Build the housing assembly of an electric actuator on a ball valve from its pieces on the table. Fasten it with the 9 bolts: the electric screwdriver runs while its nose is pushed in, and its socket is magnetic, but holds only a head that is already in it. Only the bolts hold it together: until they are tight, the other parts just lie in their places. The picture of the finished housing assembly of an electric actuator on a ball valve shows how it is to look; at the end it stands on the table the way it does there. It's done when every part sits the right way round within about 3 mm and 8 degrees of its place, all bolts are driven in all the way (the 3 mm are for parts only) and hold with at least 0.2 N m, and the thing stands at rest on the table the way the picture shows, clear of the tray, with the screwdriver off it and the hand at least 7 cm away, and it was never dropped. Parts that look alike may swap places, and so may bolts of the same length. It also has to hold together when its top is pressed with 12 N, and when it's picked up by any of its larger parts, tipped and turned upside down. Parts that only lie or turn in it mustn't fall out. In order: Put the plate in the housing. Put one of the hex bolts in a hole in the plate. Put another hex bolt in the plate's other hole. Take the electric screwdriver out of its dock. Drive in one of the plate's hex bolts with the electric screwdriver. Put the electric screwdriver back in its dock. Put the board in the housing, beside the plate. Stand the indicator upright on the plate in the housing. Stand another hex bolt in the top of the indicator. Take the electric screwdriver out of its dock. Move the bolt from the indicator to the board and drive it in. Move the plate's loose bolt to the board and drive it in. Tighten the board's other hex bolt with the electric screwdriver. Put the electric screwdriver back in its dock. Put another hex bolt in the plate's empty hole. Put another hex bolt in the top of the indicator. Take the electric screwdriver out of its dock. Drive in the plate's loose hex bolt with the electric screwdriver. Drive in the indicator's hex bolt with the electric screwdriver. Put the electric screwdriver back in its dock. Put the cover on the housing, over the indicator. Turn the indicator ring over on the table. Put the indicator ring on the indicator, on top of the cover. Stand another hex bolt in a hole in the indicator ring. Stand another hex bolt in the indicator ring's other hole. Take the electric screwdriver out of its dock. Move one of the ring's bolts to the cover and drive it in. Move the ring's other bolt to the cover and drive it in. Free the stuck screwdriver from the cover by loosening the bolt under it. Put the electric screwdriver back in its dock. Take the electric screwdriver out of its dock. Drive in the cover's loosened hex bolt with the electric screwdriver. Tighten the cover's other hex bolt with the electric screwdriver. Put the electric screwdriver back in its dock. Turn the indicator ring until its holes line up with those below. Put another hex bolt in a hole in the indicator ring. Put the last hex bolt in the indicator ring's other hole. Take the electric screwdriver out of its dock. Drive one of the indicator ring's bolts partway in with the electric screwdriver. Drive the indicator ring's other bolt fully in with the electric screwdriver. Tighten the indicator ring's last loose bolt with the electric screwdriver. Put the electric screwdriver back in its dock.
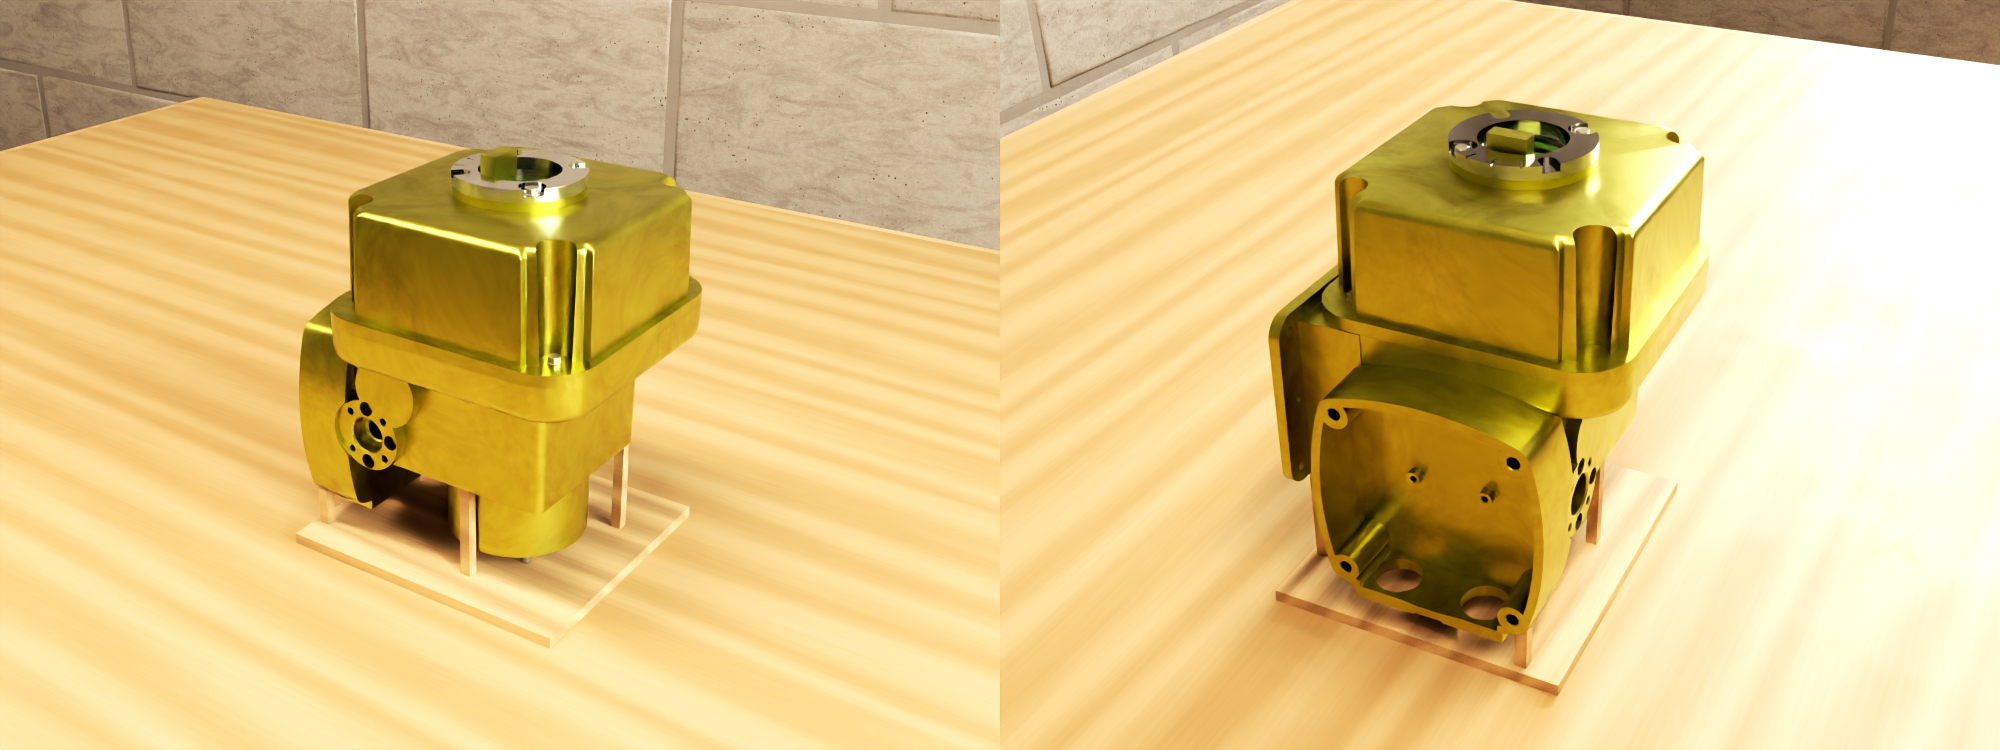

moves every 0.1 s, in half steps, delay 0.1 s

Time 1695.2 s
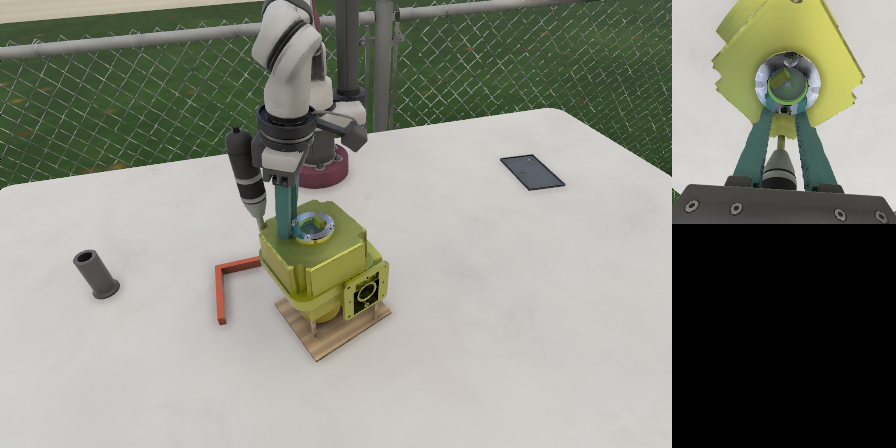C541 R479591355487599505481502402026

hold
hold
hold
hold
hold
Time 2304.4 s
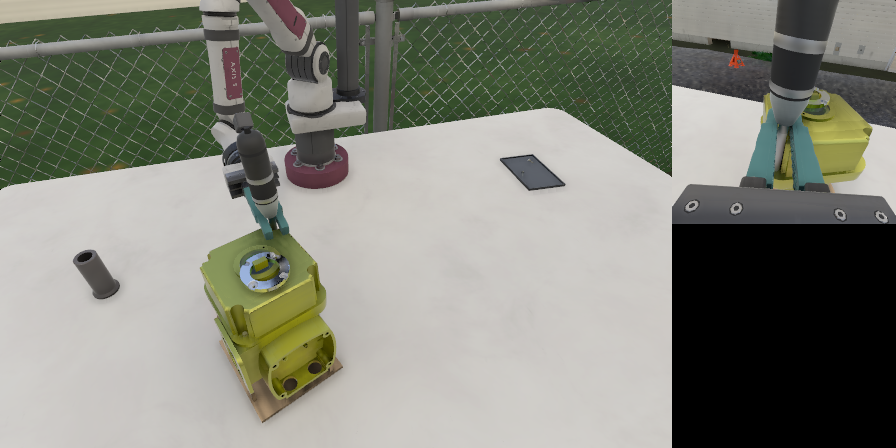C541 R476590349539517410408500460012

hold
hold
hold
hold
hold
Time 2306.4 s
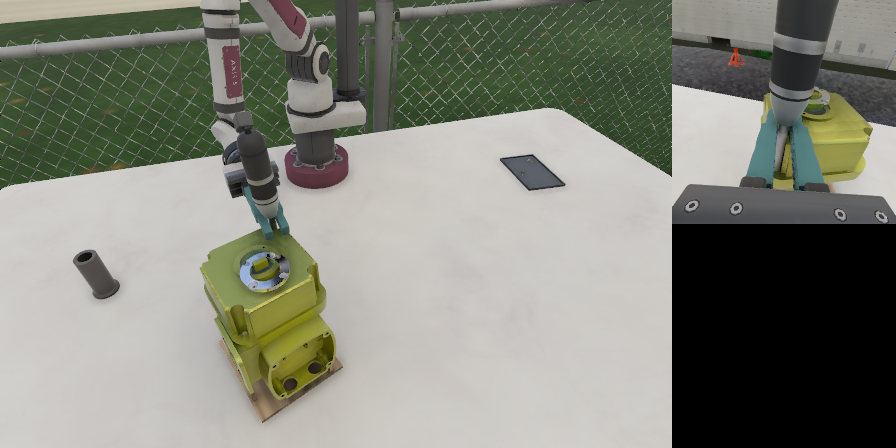C541 R476590349539518410408500460012

hold
hold
hold
hold
hold
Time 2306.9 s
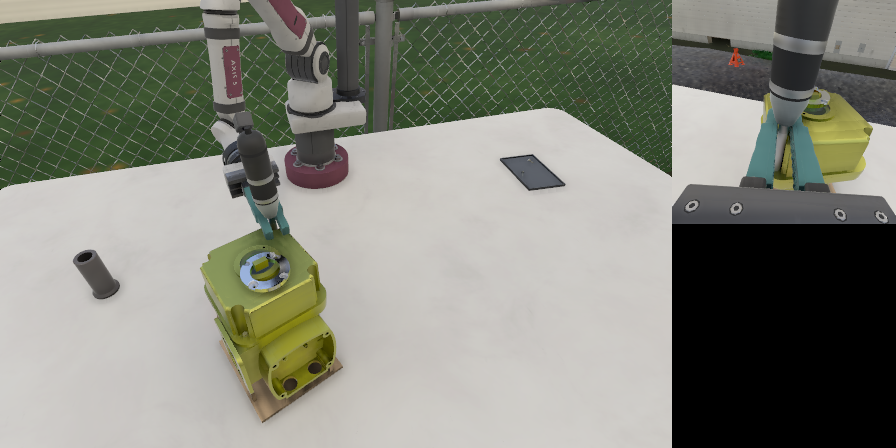C541 R476590349539518410408500460012

hold
hold
hold
R500502500504500503500
hold
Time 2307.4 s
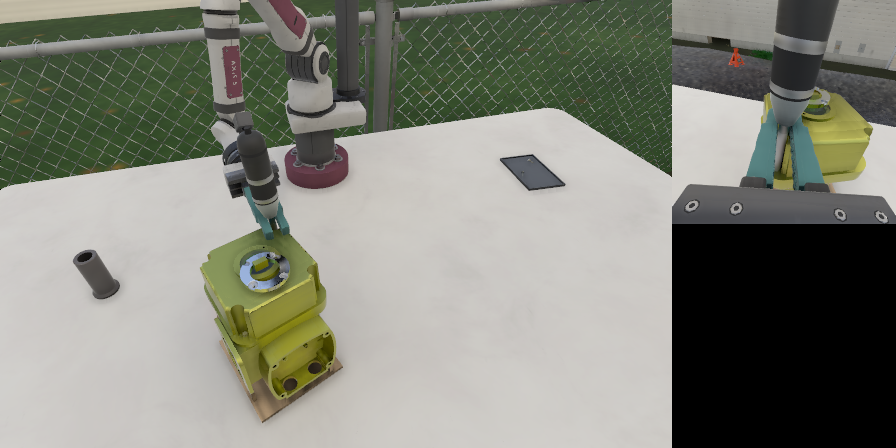C541 R476590349539518410408500460012

hold
R500502500505500502500
hold
hold
hold
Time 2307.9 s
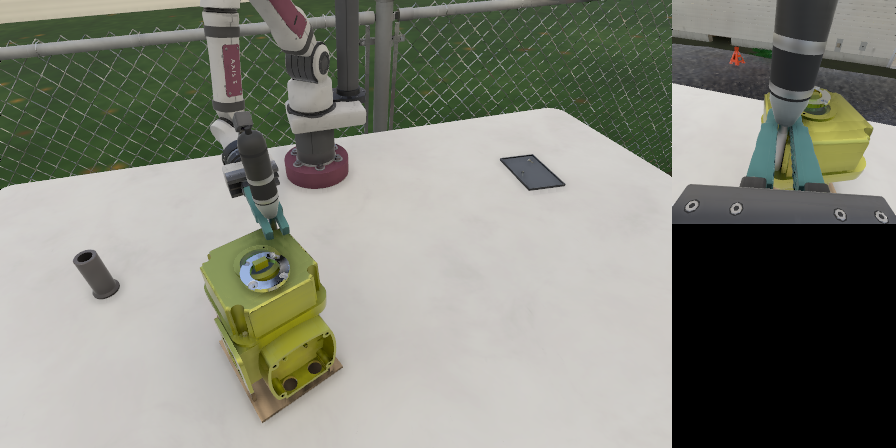C541 R476590349540519410408501460012

hold
hold
hold
hold
hold
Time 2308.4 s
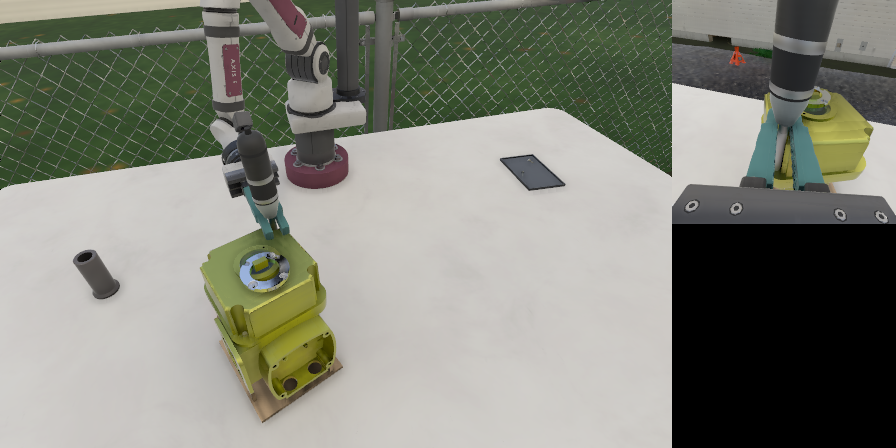C541 R476590349540519410408501460012

hold
hold
hold
hold
hold
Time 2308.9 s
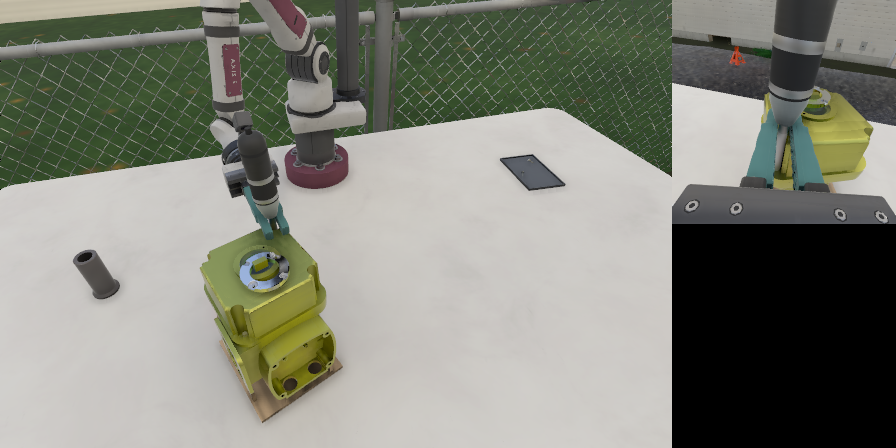C541 R476590349540519410408501460012

hold
hold
hold
hold
hold
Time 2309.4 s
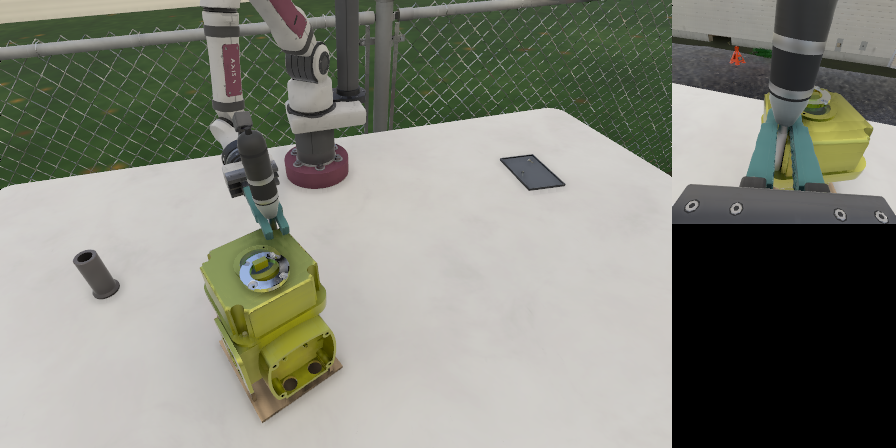C541 R476590349540519410409501460012

hold
hold
hold
hold
hold
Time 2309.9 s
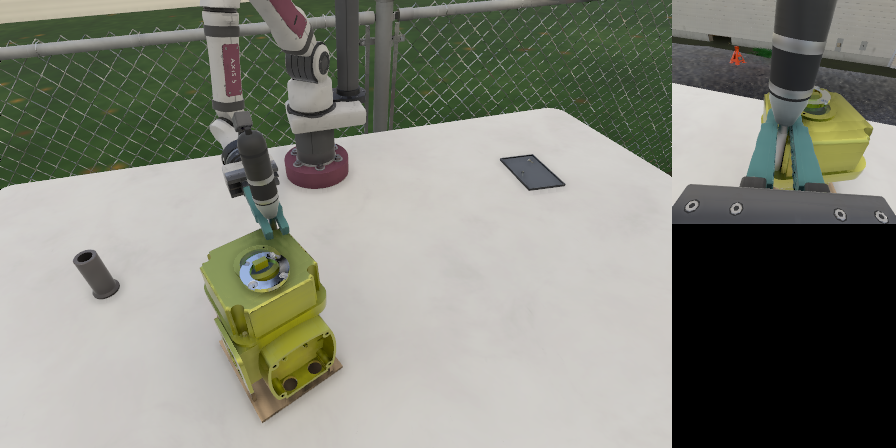C541 R476590349540519410409501460012

hold
hold
hold
hold
hold
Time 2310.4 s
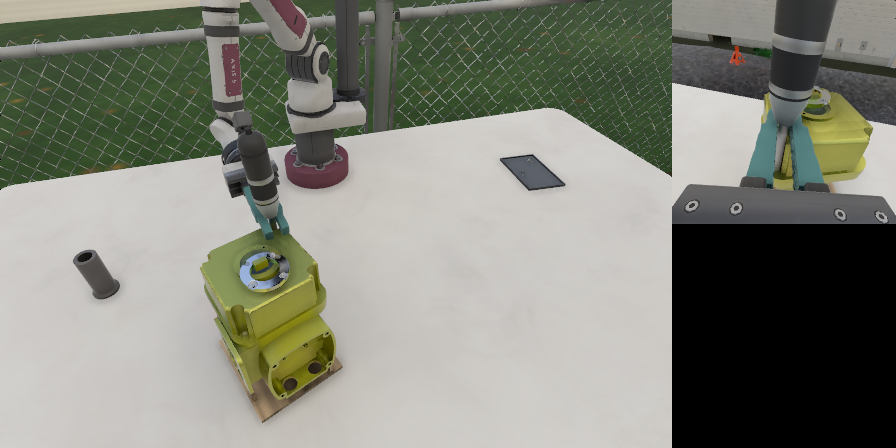C541 R476590349540519410409501460012

hold
hold
hold
hold
hold
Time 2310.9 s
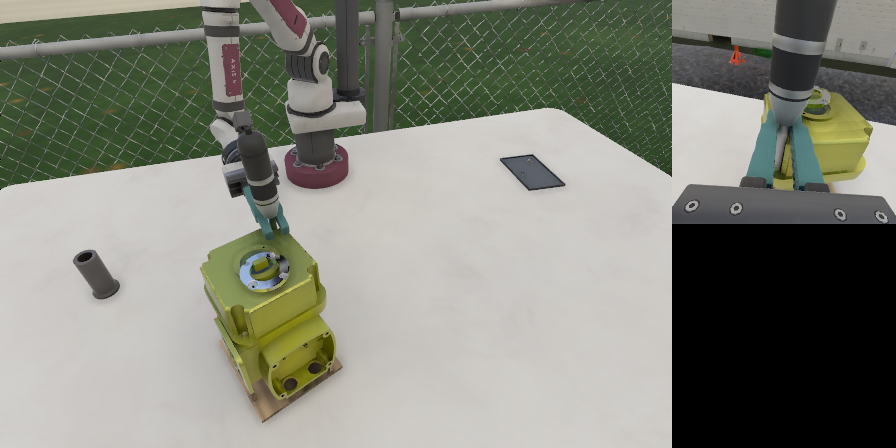C541 R476590349540519410408501460012

hold
hold
hold
hold
hold
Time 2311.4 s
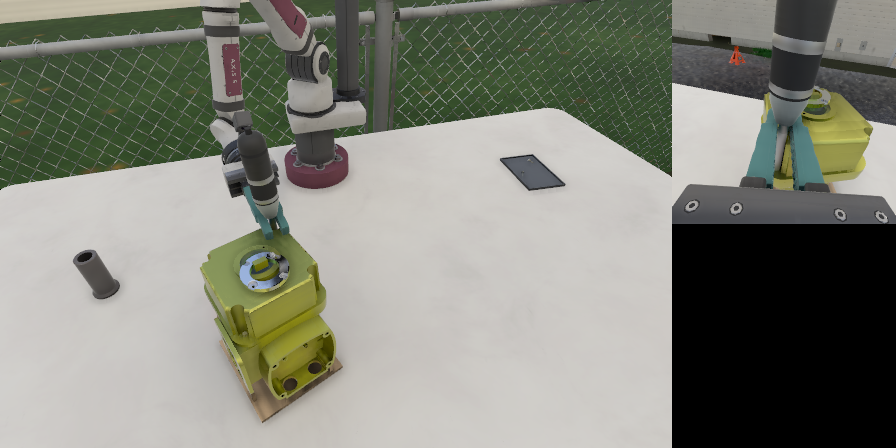C541 R476590350540519410408501460012

hold
hold
hold
hold
hold
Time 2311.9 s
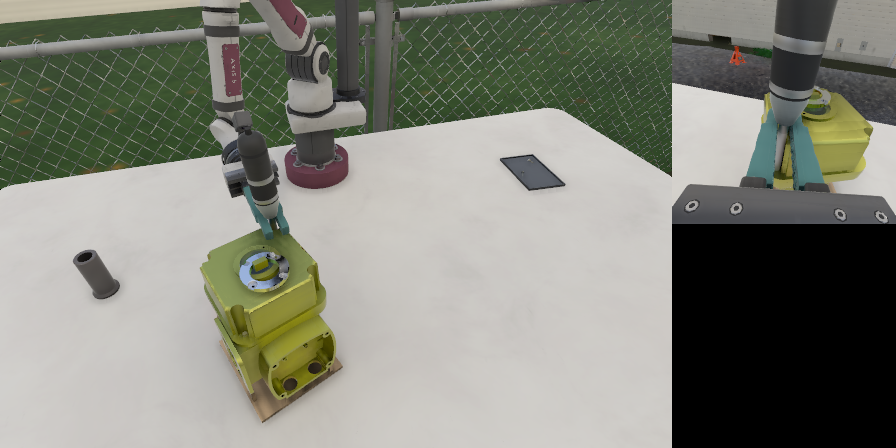C541 R476590350540519410409501460012

hold
hold
hold
hold
hold
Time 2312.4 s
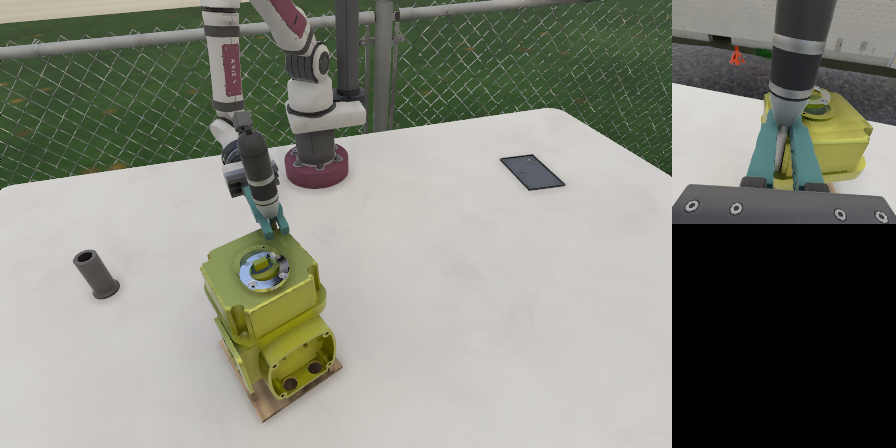C541 R476590350540519410408501460012

hold
hold
hold
hold
hold
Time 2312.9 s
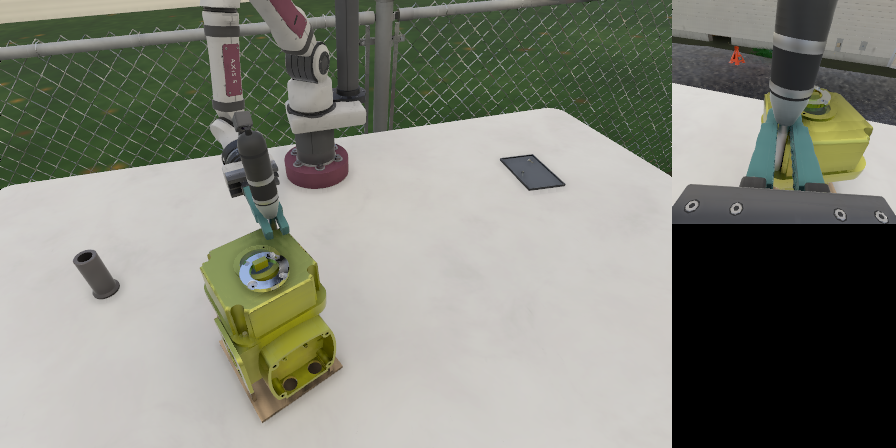C541 R476590350540519410408501460012

R500502500504502503488
hold
hold
hold
hold
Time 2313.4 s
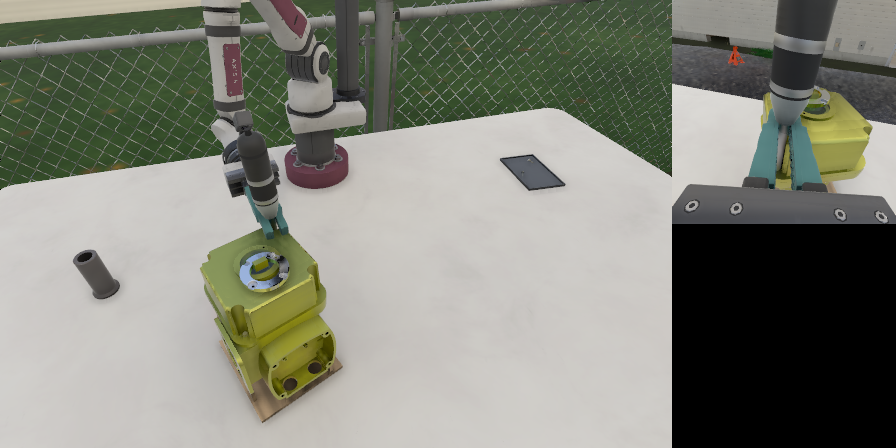C541 R476590350539519410408501461010

hold
hold
hold
hold
hold
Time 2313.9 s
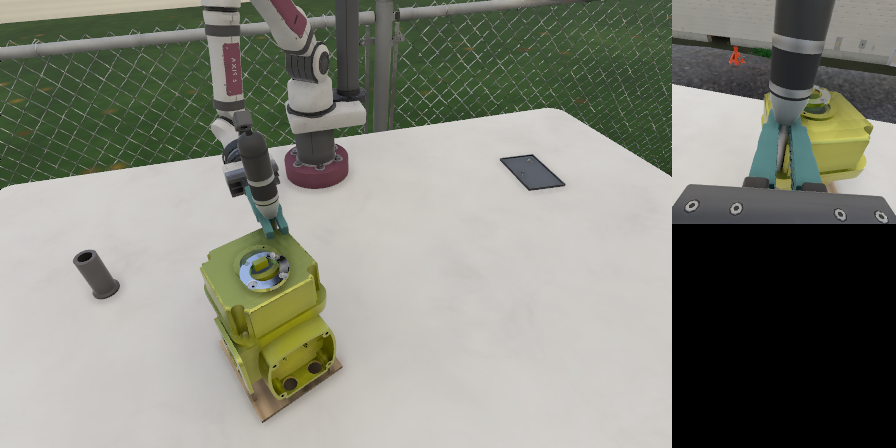C541 R476590350539519410408502461010

hold
hold
hold
hold
R501504497
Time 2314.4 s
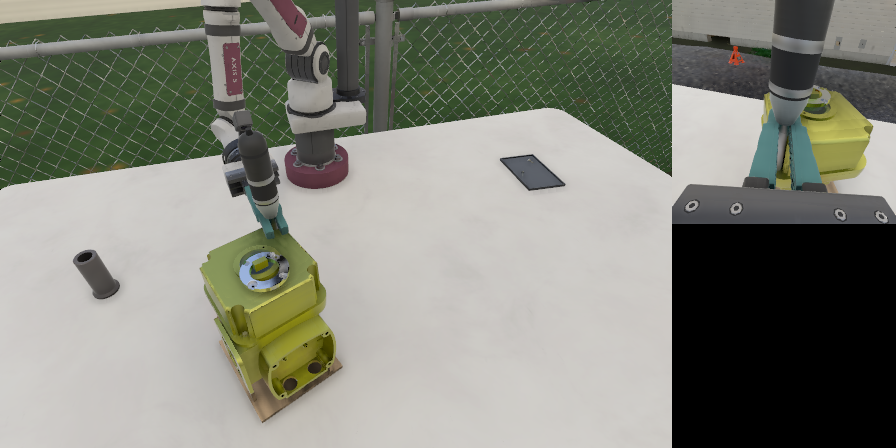C541 R476590350539519410408502460010

R501504497503500505500
hold
hold
R501506497
hold
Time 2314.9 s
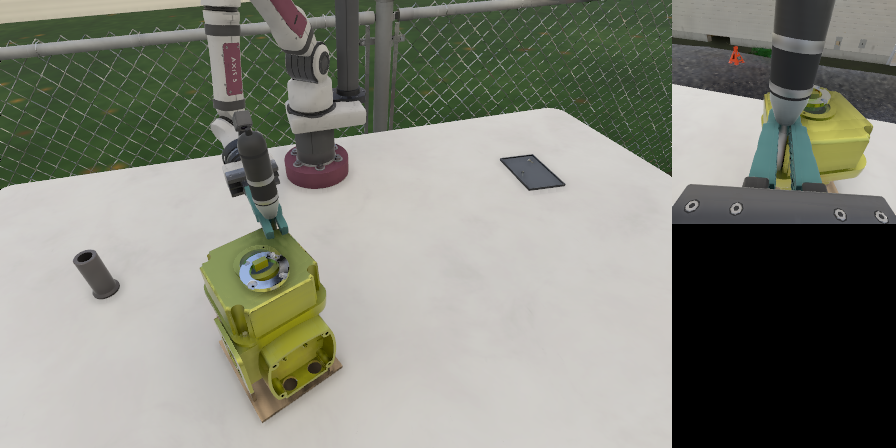C541 R476590350539520410408502460010

hold
hold
hold
hold
R501506497505498504500
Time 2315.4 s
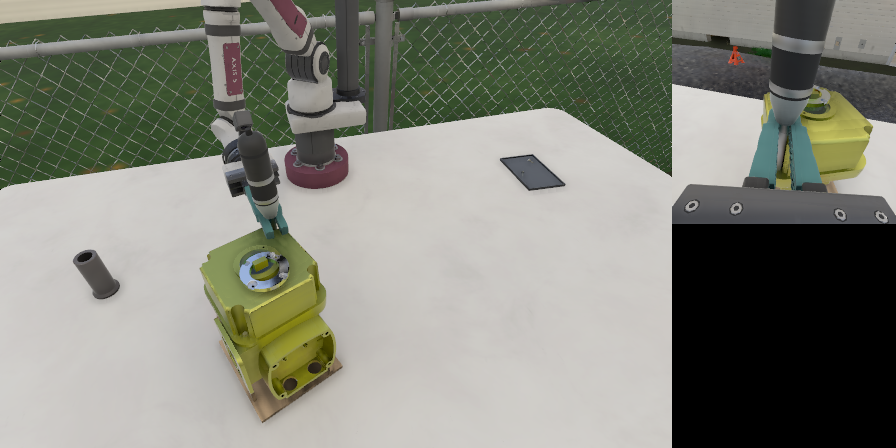C541 R476590350539519410408502461010

hold
hold
hold
hold
hold
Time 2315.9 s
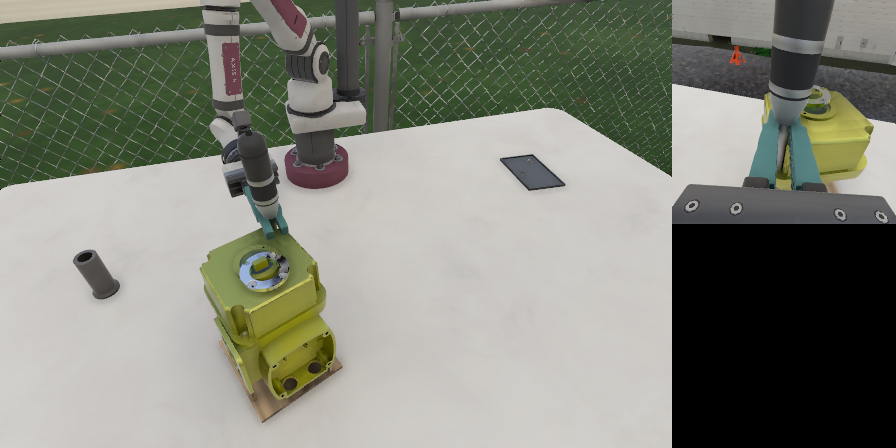C541 R476590350540520410408502460010

hold
R502506499504500507500
hold
hold
R502506499506500506500
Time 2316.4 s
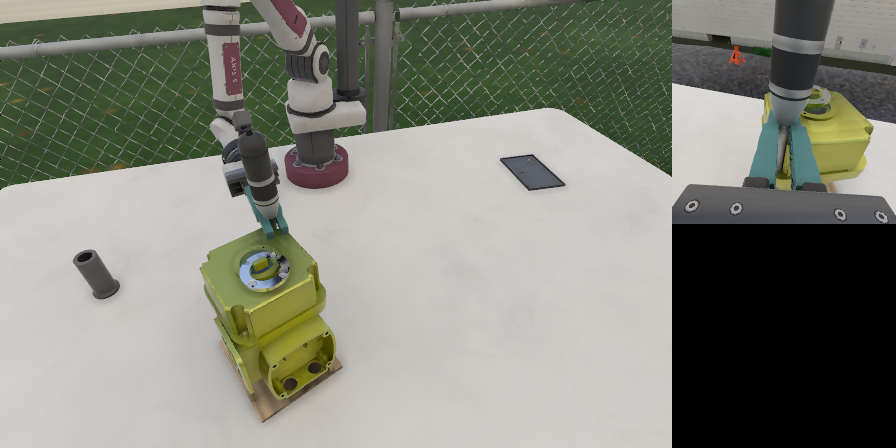C541 R476590350540520410408502460010

hold
hold
hold
hold
hold
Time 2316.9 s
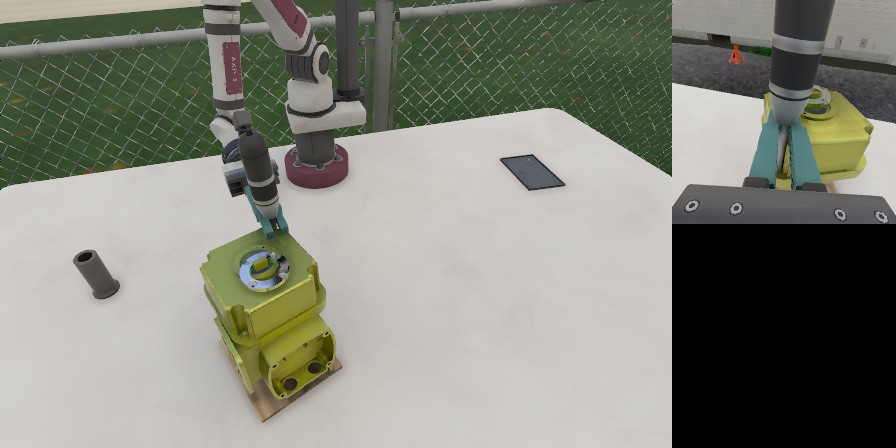C541 R476590350539520410408502460010

hold
R502506499506500506500
hold
hold
hold
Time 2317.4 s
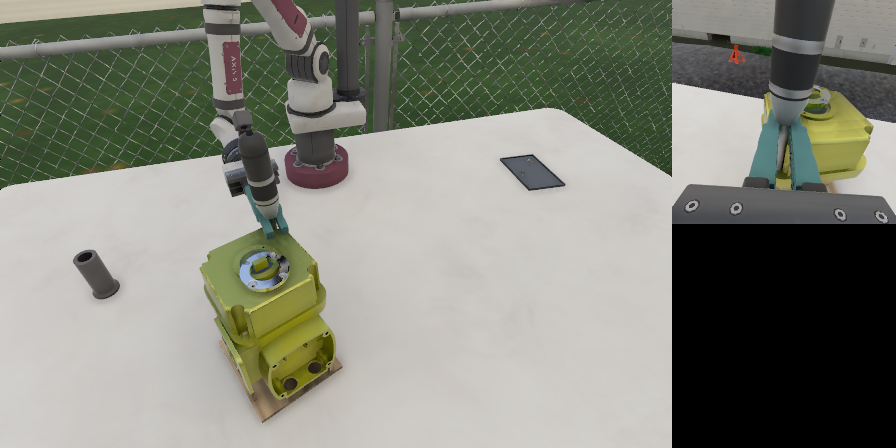C541 R476590350539520410408502460010

hold
hold
hold
hold
hold
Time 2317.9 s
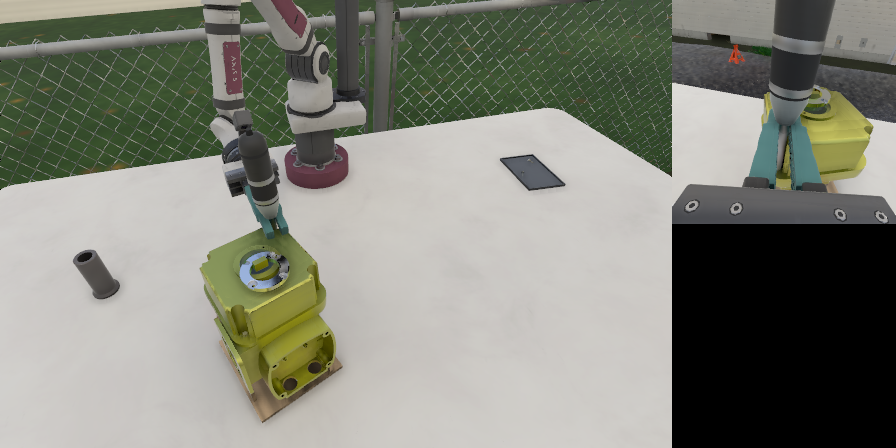C541 R476590350539520410408502460010

hold
hold
hold
hold
hold
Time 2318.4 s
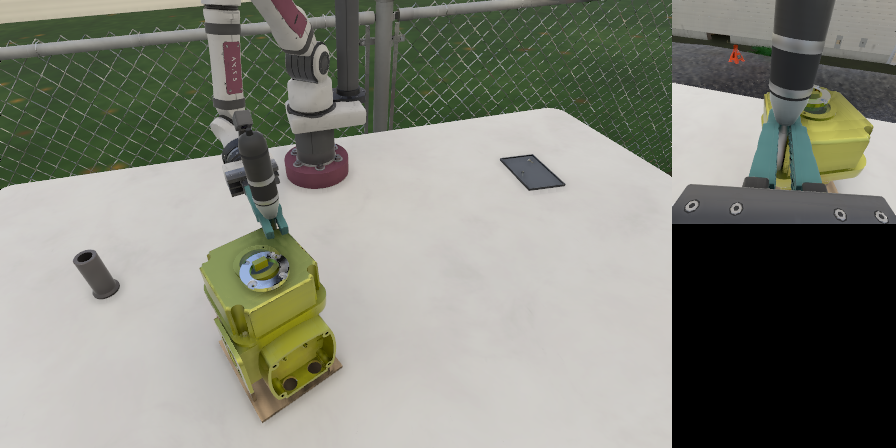C541 R476590350539520410408502460010

hold
hold
hold
hold
hold
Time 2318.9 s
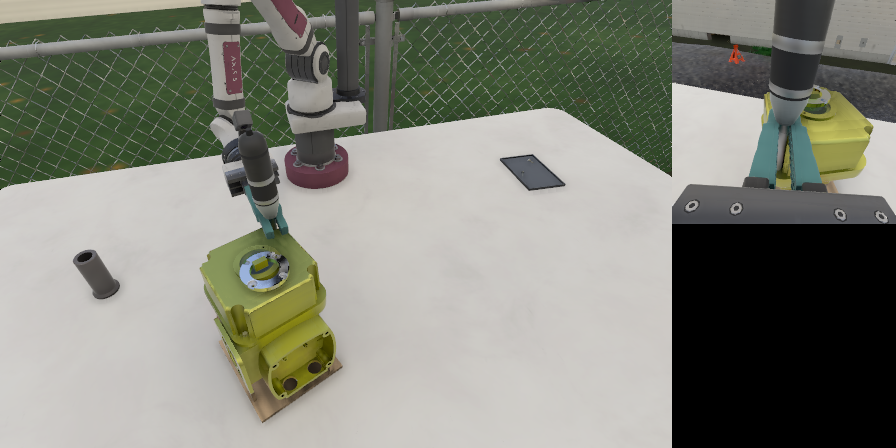C541 R476590350539520410408502460010

hold
hold
hold
hold
hold
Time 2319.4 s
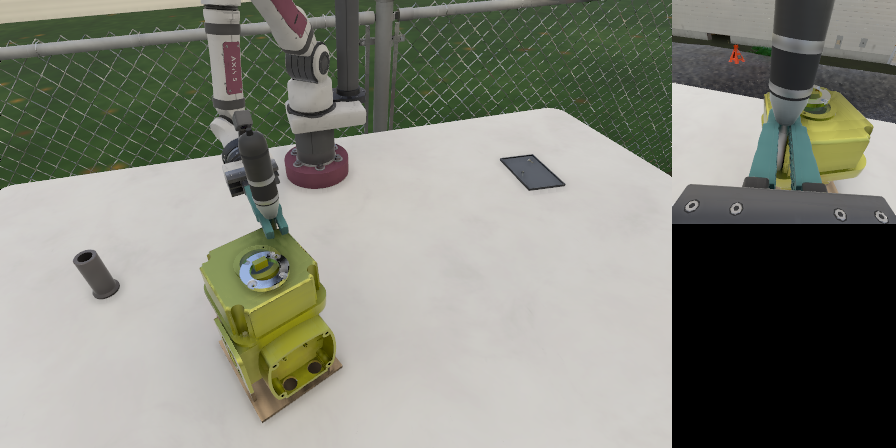C541 R476590350539520410408502460010

hold
hold
hold
hold
hold
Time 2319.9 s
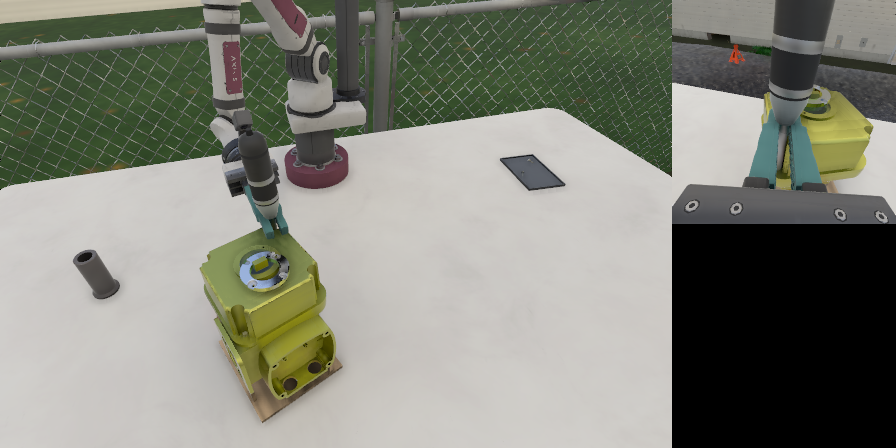C541 R476590350539520410408502460010

hold
hold
hold
hold
hold
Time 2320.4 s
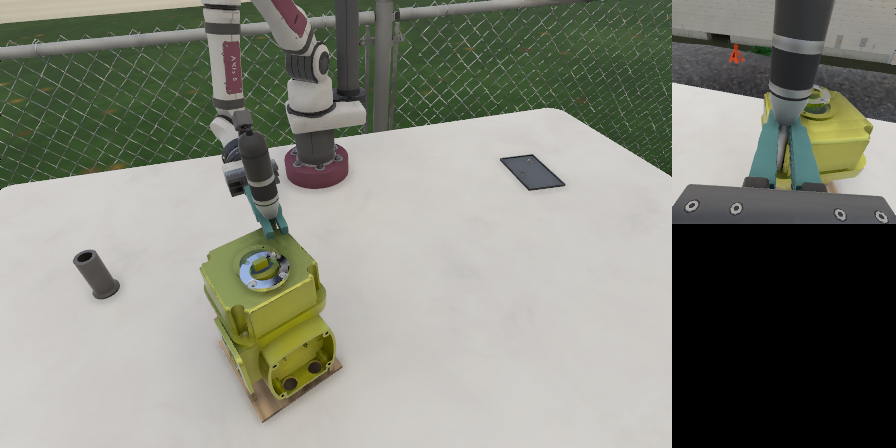C541 R476590350539520410408501460010

hold
hold
hold
hold
hold
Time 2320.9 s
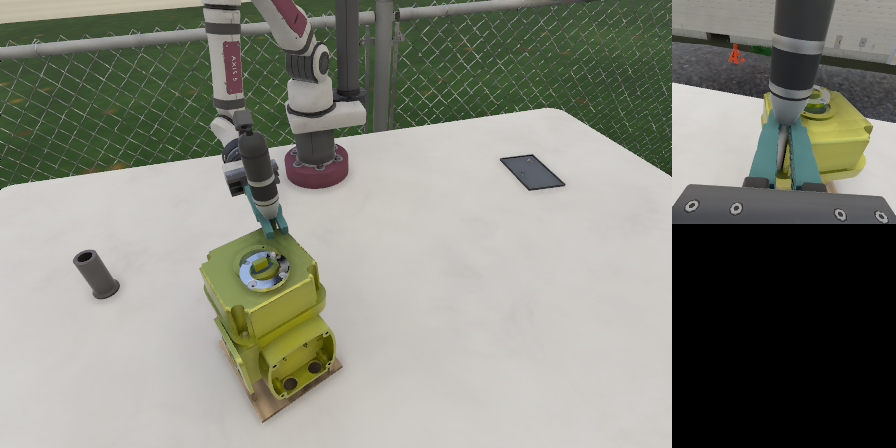C541 R476590350539520410408502460010

hold
R501506497
hold
hold
hold
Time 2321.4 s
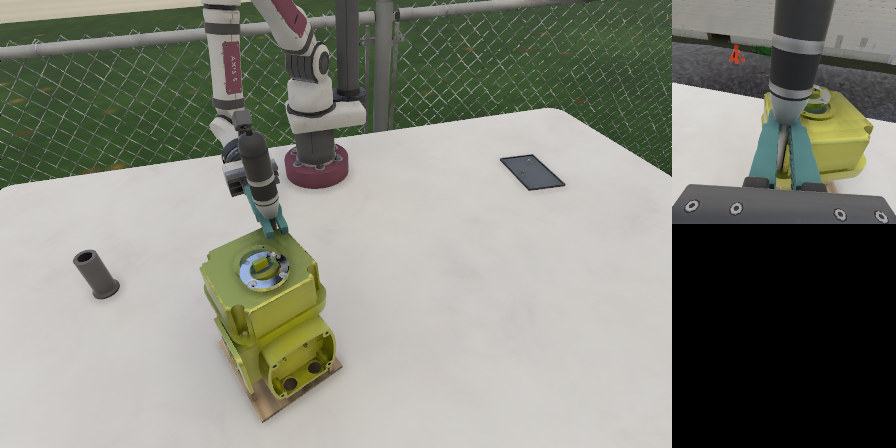C541 R476590350539520410408502460009

hold
hold
hold
hold
hold
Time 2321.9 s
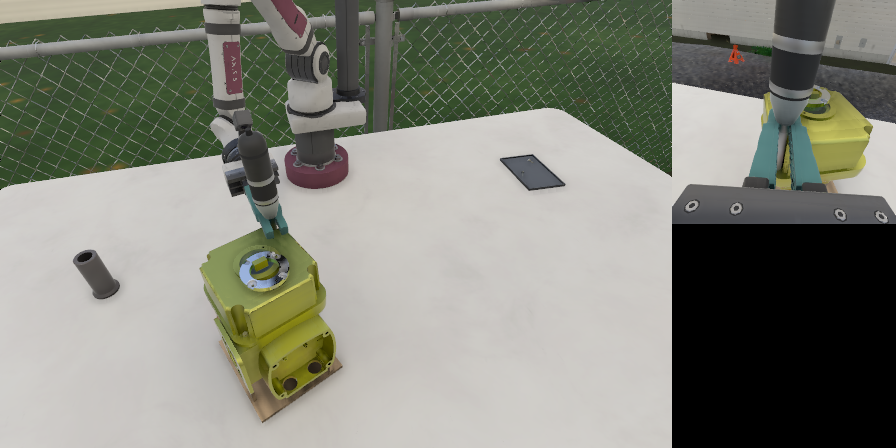C541 R476590350539520410408501461010

hold
R502506499
R502508499506500506500
R502508499508500507500
hold
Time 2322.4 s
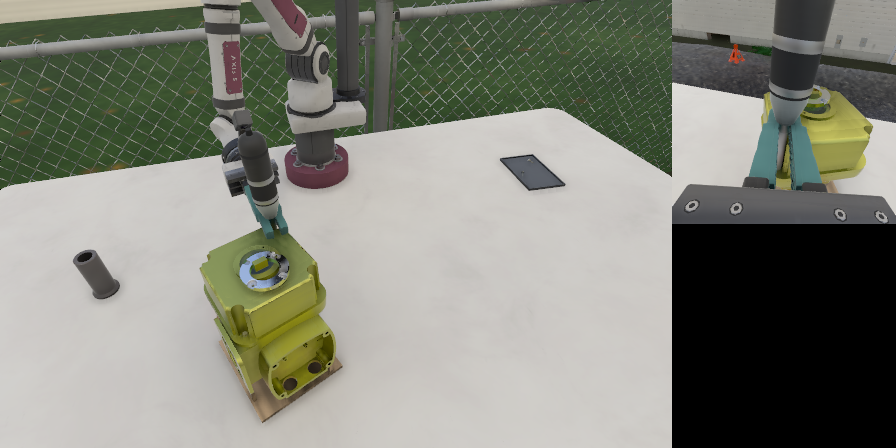C541 R476590350539521410408502460010

hold
hold
hold
hold
hold
